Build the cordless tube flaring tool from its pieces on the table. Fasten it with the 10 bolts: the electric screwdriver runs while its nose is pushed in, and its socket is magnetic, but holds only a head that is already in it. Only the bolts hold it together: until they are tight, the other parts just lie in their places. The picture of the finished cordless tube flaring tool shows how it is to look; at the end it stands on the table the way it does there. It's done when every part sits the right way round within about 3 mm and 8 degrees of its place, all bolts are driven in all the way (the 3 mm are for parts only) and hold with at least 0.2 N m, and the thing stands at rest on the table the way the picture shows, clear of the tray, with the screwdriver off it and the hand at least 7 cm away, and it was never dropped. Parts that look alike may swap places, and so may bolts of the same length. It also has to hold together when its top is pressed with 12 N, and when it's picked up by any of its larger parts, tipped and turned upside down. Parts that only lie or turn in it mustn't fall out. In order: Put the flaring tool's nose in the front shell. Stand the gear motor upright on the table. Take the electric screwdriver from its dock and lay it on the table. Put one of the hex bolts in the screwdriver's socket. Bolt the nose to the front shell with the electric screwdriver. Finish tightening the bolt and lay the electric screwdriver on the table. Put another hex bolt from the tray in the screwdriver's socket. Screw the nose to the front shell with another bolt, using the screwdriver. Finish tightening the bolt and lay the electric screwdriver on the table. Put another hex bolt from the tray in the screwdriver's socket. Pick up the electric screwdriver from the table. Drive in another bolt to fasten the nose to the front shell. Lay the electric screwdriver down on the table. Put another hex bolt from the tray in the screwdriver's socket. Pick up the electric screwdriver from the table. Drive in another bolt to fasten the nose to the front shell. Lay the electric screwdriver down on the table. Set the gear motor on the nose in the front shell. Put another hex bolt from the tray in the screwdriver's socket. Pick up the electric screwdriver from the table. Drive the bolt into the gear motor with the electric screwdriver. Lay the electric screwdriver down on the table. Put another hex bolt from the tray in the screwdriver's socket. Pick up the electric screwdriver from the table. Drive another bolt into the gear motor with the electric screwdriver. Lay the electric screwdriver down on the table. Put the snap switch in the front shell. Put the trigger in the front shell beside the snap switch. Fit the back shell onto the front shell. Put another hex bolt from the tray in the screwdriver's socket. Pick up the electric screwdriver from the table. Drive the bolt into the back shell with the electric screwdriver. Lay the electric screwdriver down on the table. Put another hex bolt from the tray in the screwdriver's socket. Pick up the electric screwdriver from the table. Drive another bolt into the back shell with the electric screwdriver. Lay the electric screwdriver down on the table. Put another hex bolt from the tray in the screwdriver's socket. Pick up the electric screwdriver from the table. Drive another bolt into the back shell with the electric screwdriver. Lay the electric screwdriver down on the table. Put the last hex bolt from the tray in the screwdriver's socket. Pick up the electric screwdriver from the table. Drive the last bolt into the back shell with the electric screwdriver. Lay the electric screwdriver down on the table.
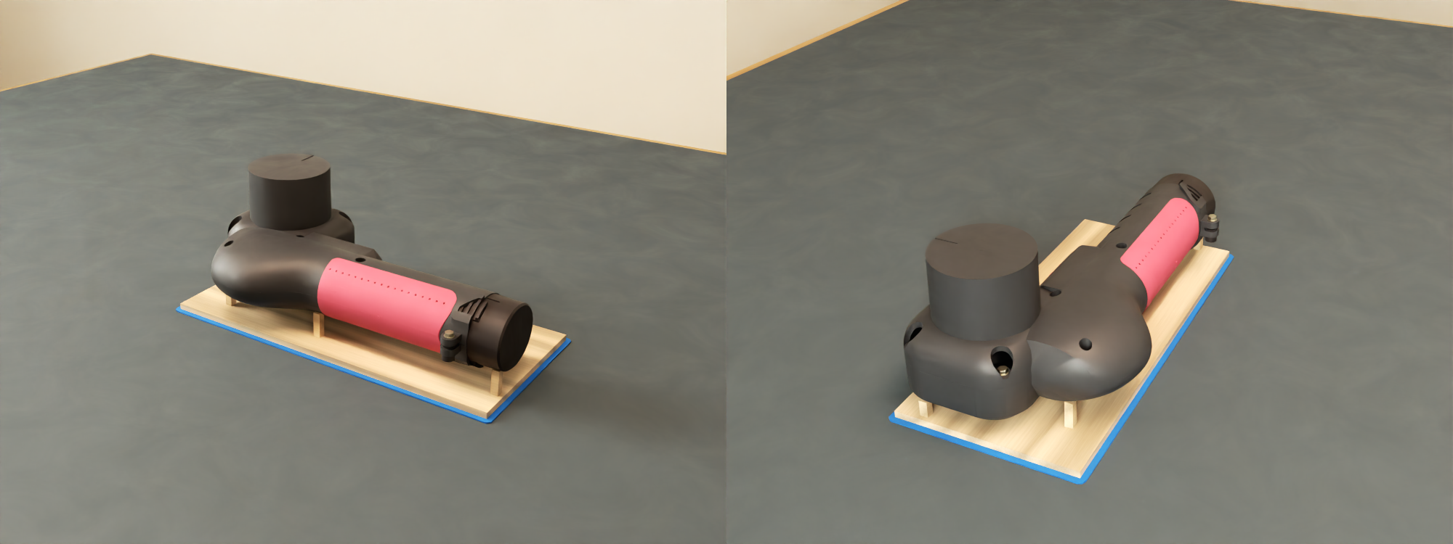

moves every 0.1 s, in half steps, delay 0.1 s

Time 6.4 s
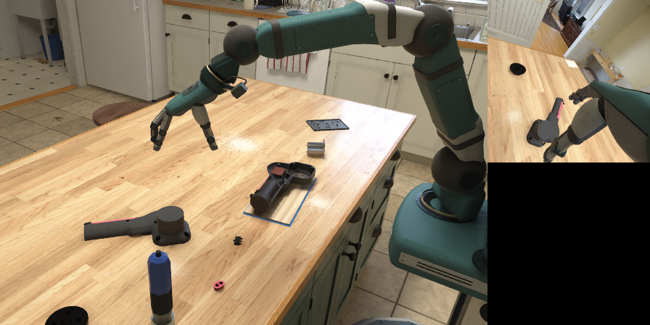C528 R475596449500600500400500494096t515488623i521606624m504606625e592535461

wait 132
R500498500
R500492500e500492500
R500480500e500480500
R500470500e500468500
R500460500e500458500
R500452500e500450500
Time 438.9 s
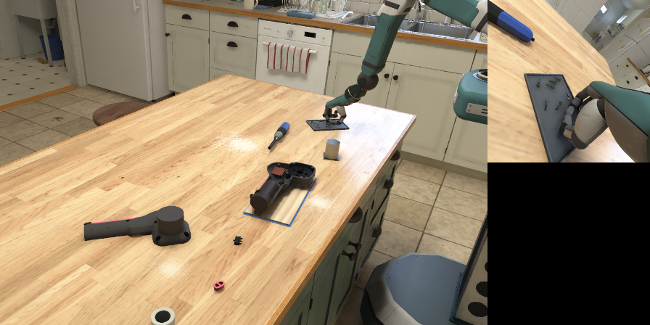C528 R598662642502600498429503571000t518538606i520551607m506544565e637524608

R502492502
R502486500
R500484498
R498486498
hold
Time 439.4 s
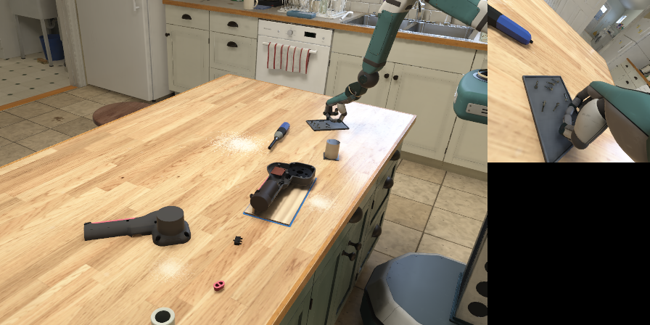C528 R598659642502600498429503571000t518538606i520551607m506544565e638521607

hold
hold
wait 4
R500496500t500504498
R495480493500498500500t500505498i500496498m500500499
R485462483500496502500
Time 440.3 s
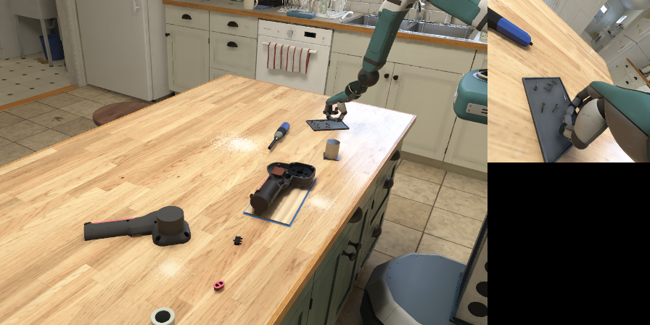C528 R597658642502600498429503571000t518538606i520551607m506544565e638520607

R465456461503492506500m500501499
R447462439505486510500m500501499
R436476428505484512500
R435490424505486514500
R433496424505486516500
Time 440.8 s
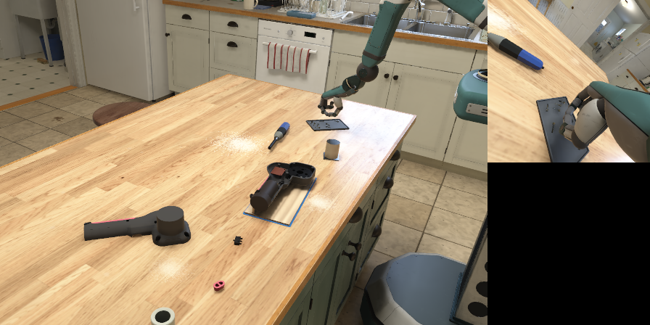C528 R588649631496600501423496564000t518538606i519551608m507545563e635514599

R433498422505484516500
R433500424503484516500
R430502425503486516500
R432498426501486516500
R435494424501484516500
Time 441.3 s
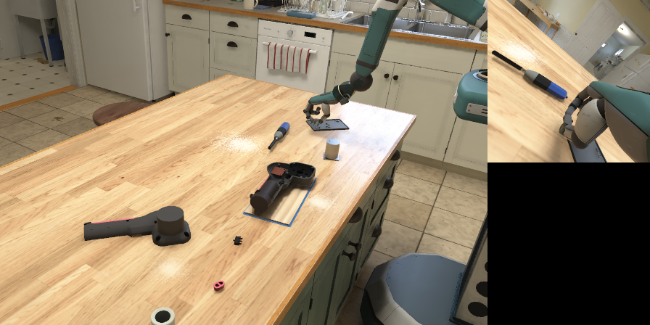C528 R570649613481598503417483553000t518539606i519551608m507545563e626517588

R435496424501484514500
R432500426501486514500
R435504422499486516500
R439504416499486516500
R441504414499486514500
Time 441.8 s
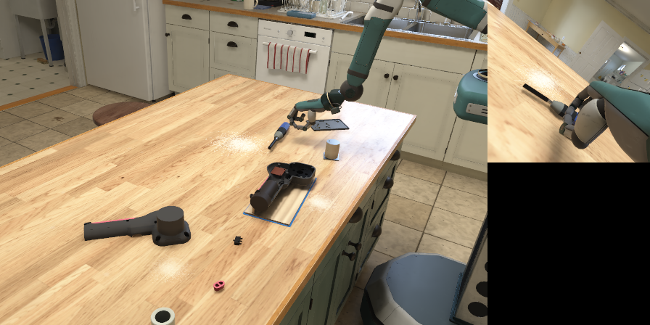C528 R551648592467595500414470541000t518539606i519551608m507545563e617524575

R441504414497486514500
R443504415497486514500
R443506421497488514500
R443530439497490510500
R445552463497494506500
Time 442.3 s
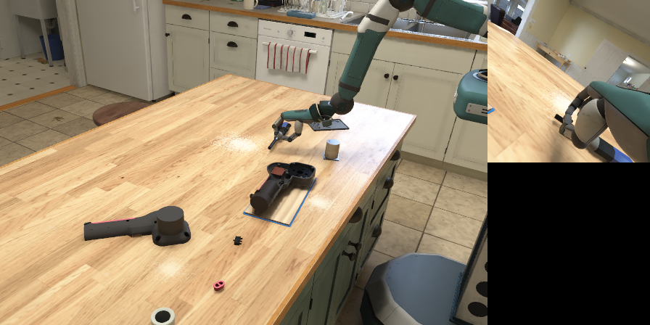C528 R537649573458591494413462532000t518539606i519551608m507545563e613530566

R459550490
R475530510
R490512517500502502500i501495497
R501504514
R501500506
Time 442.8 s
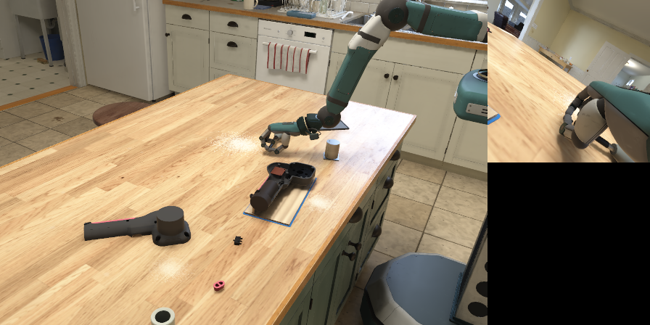C528 R528658570456589492414460530000t518539606i519551608m507545563e610542564

R500500502500500500500
hold
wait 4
R502500502
R501500506
R501500508
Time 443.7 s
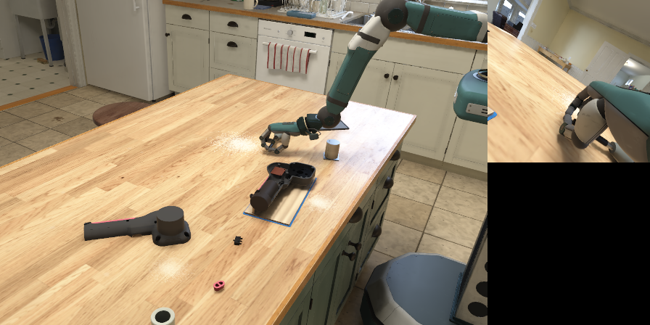C528 R528659571456589493414460531000t518539606i519551608m507545563e610542565

R501500506502500502500
R502498502502500504500
R502498500501500506500
R502500500
R502504500502500504500
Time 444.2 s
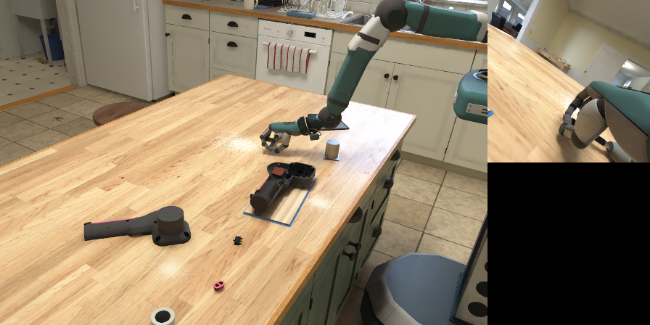C528 R528658572453588494415457530000t518538607i519551608m507545563e610543565

R500504500504500504500
R500502502502500504500
R498498502501500506500
R500496502501500506500t499505497
R500498500500500500500
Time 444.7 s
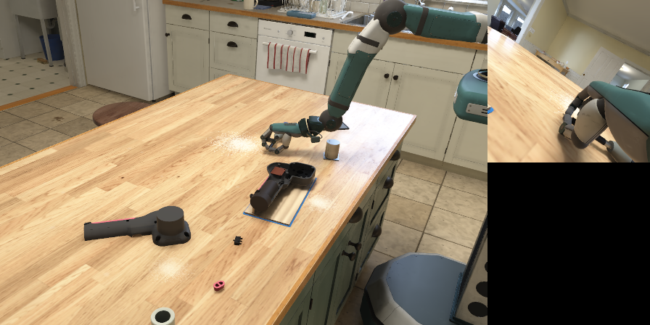C528 R528659572449586495417453529000t518538607i519551608m507545563e609545565

R500498500497500490500
R500498502496502482500
R500498502494502477500
R500502502494502477500
R498500502494502477500
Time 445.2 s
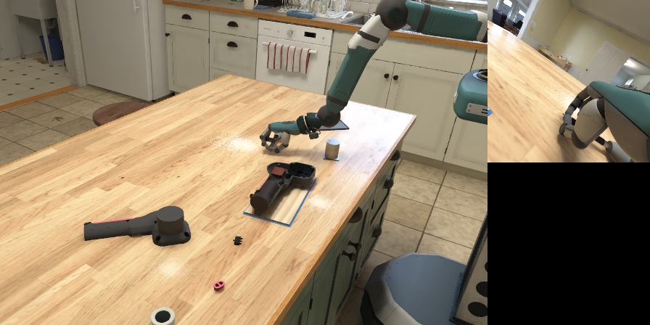C528 R528659572460591493412464531000t518538607i519551608m507545563e610540565

R498500502494502477500
R498498502494502477500
R498498502494502477500
R500498504494502477500
R500498504494502477500
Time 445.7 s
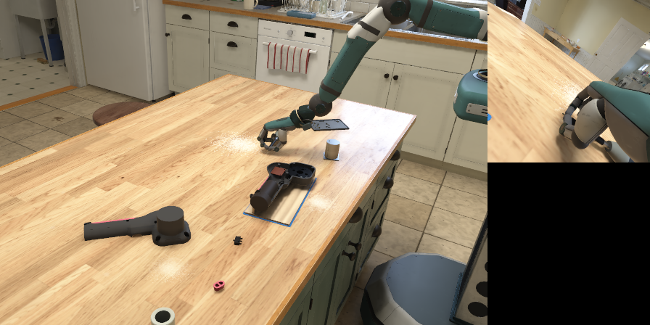C528 R528659572477597489408482534000t518538607i519551608m507545563e611537565

R500498502494502479500
R500500502496502480500t499504498
R500502502496502478500t499505498
R500502504494502477500
R500500504494502477500
